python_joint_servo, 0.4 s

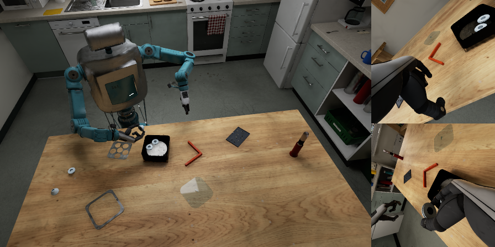R joints 46 20 -22 90 83 -79 72, 524 -40 959, -39 92 -9, 70 23 -68, 24, tips 15 19 124, 15 72 125, 7 44 68. L joints 41 66 -34 125 54 -70 33, 480 290 897, 0 0 -100, -97 26 0, 38, tips 15 -11 114, 15 -83 115, 6 -44 74. Torso joints 253. Base. Camera 1358 -223 1902, -58 34 -75, 53 85 -3
right.servo_j([0.802, 0.357, -0.385, 1.578, 1.444, -1.385, 1.259])
right.gripper.move(0.024)
right.move_thumb(0.015, 0.019, 0.124)
right.move_index(0.015, 0.072, 0.125)
right.move_middle(0.007, 0.044, 0.068)
left.servo_j([0.723, 1.156, -0.593, 2.179, 0.942, -1.220, 0.567])
left.gripper.move(0.038)
left.move_thumb(0.015, -0.011, 0.114)
left.move_index(0.015, -0.083, 0.115)
left.move_middle(0.006, -0.044, 0.074)
torso.move(0.253)
base.move(0.000, 0.000, 0.000)

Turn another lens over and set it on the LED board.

right.servo_j([0.956, 0.331, -0.464, 1.431, 1.445, -1.488, 1.015])
right.gripper.move(0.009)
right.move_thumb(0.016, 0.024, 0.123)
right.move_index(0.016, 0.068, 0.125)
right.move_middle(0.007, 0.044, 0.069)
left.servo_j([0.723, 1.157, -0.592, 2.179, 0.943, -1.220, 0.567])
left.move_thumb(0.015, -0.010, 0.114)
